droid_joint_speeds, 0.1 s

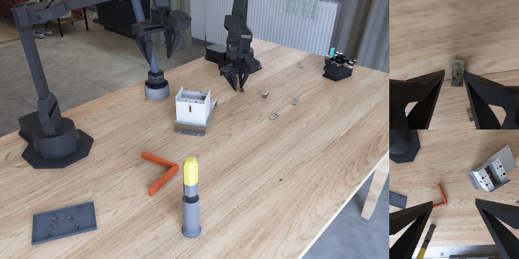R joints 50 -2 78 -2 104 52, 286 -215 296, 2 -3 -100, 5 100 -3, 66. L joints 59 0 133 -11 47 57, 228 246 19, 12 8 -99, 16 98 10, 29. Camera 1019 -832 664, -59 60 -54, 72 69 -1

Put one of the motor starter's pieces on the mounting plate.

[0.00, 0.00, 0.00, 0.00, 0.00, 0.00, 0.00, 0.00, 0.00, 0.01, -0.01, -0.02, 0.02, 0.89]
